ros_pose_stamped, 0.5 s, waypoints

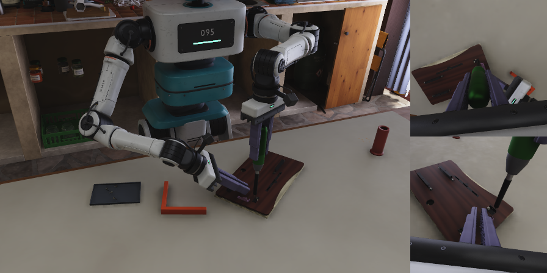R 497 -31 40, 21 79 -58, 96 -26 0, 9. L 538 -19 192, 0 0 -100, 34 -94 0, 32. Base. Camera 1269 -531 774, -77 37 -52, 42 91 2
right_pose: {position: {x: 0.4965, y: -0.0313, z: 0.0399}, orientation: {x: -0.706, y: -0.538, z: -0.365, w: 0.281}}
right_gripper: {position: 0.0094}
left_pose: {position: {x: 0.5375, y: -0.0186, z: 0.1924}, orientation: {x: -0.985, y: -0.174, z: -0.001, w: 0.000}}
left_gripper: {position: 0.0323}
base: {forward: 0.0000, left: 0.0000, turn_left: 0.000}

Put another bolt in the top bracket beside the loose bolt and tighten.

right_pose: {position: {x: 0.4956, y: -0.0306, z: 0.0310}, orientation: {x: -0.704, y: -0.541, z: -0.363, w: 0.281}}
right_gripper: {position: 0.0097}
left_pose: {position: {x: 0.5374, y: -0.0185, z: 0.1841}, orientation: {x: -0.985, y: -0.174, z: -0.001, w: 0.000}}
left_gripper: {position: 0.0003}
base: {forward: 0.0000, left: 0.0001, turn_left: 0.000}
